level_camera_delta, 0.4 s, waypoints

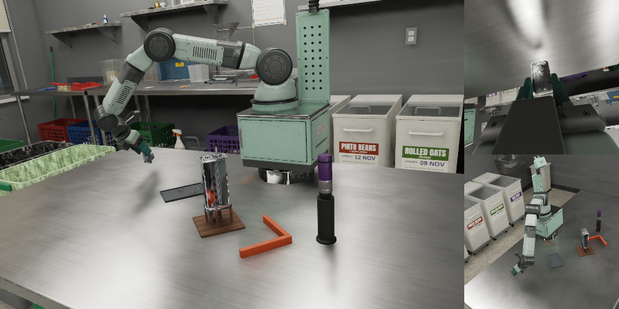R -386 393 1425, 34 75 57, -83 -5 56, 39. Camera 480, -3 29 96, 100 9 0

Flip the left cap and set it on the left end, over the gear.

R495521492523487480492
